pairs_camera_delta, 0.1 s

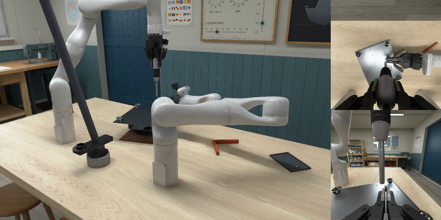R -21 -53 1476, -79 -9 61, 61 -26 75, 2. L -48 -243 1420, 2 95 31, 79 17 -58, 31. Camera 599, -2 -95 -31

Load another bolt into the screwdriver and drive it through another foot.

R: position x=+0 y=+0 z=+0 grip=-1 | L: position x=+3 y=+0 z=+3 grip=-10
